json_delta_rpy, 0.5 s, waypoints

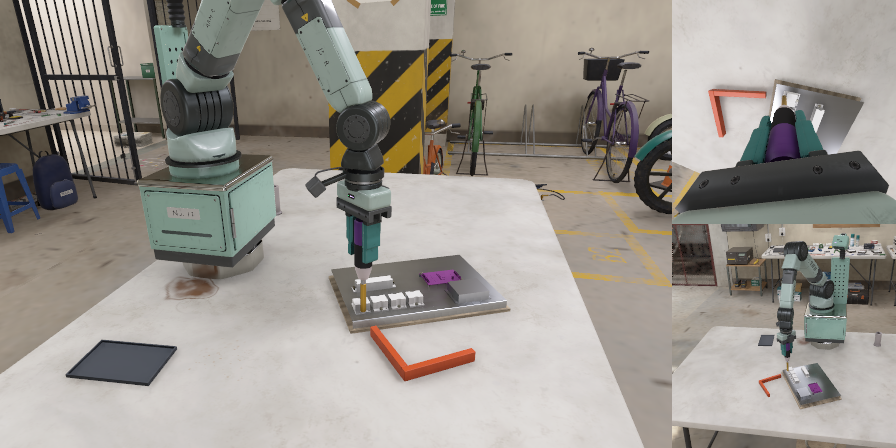R 392 -189 912, -1 -1 -100, -75 66 0, 33. Camera 550 -932 1271, -25 89 -37, 97 26 -2

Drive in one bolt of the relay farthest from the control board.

{"arm": {"position": {"x": -0.2, "y": 0.3, "z": -2.1}, "rotation": {"roll": 0.1, "pitch": -0.1, "yaw": 0.0}, "grip": 0.01}}
